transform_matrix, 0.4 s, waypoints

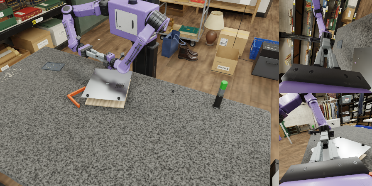R 432 -10 195, 0 100 -1, 100 0 1, 23. L 431 14 195, 1 -100 0, 0 0 -100, 15. Base. Camera 1252 941 919, -62 -45 -65, -60 80 1
right matrix: -0.012 1.000 0.001 0.432 0.005 -0.001 1.000 -0.010 1.000 0.012 -0.005 0.195; gripper: 0.023
left matrix: -1.000 -0.002 0.006 0.431 -0.006 -0.001 -1.000 0.014 0.002 -1.000 0.001 0.195; gripper: 0.015
base: 0.000 0.000 0.000

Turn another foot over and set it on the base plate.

right matrix: -0.011 1.000 0.001 0.432 0.008 -0.001 1.000 -0.011 1.000 0.011 -0.008 0.194; gripper: 0.020
left matrix: -1.000 0.000 0.006 0.431 -0.006 -0.001 -1.000 0.014 0.000 -1.000 0.001 0.195; gripper: 0.010
